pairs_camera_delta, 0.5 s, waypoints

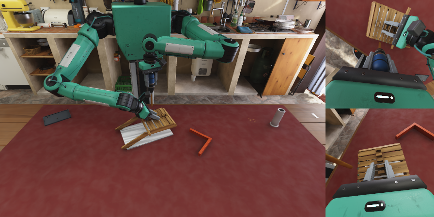R -38 41 952, 67 35 65, 42 55 -72, 30. L -62 -134 914, -2 80 60, -85 30 -42, 36. Base. Camera 700, 1 -80 -60

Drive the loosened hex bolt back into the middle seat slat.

R: position x=+0 y=+1 z=+1 rotation rx=+0.1 ry=-0.1 rz=+0.1 | L: position x=+2 y=+6 z=+0 grip=-10 | base forward=+0 left=+0 turn_left=+0.0
